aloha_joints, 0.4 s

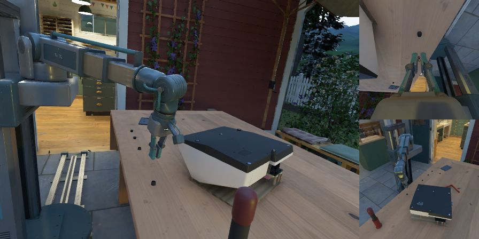R joints 53 84 95 101 5 -98 -160, 427 -466 870, -6 24 -97, -96 -29 -1, 6. Torso joints 668. Base. Camera 263 -1073 1163, 35 90 -26, 94 -34 10
[0.926, 1.467, 0.095, 0.101, 0.094, -1.702, -2.795, 0.06, 0.668, 0.000, 0.000, 0.000]

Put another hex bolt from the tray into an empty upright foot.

[0.940, 1.400, 0.105, 0.111, 0.096, -1.636, -2.783, 0.00, 0.668, 0.000, 0.000, 0.000]
